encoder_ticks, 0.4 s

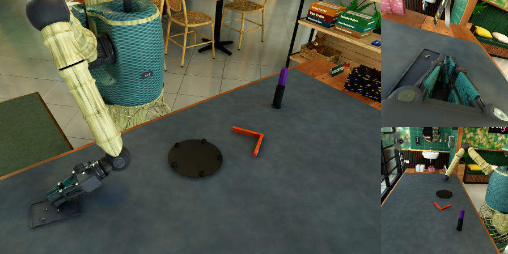R joints 135 23 0 111 -95 -82 -24, 636 -587 33, -15 -92 -36, -99 16 0, 7. Torso joints 430. Camera 1401 -633 830, -63 48 -61, 58 81 3
3588,2312,2045,3312,966,1111,1775,7,430

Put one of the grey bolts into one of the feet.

3601,2311,2044,3322,961,1117,1770,5,430
